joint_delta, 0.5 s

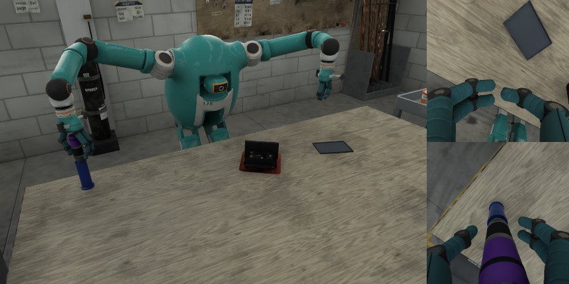R joints 73 116 -73 80 118 -73 -66, 372 -649 149, 2 3 -100, 67 74 4, 62, tips 0 -40 146, 12 39 146, -12 38 146. L joints 69 99 -39 109 -79 92 -28, 436 405 183, 0 0 -100, 49 -87 0, 7, tips 0 13 130, 12 -11 131, -12 -12 131. Torso joints 413. Base. Camera 1409 -568 664, -81 35 -47, 41 91 -3

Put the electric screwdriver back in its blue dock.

R541519600462471351509501t500500500m500500500 L500500500500500500500501t500500500i500500500m500500500
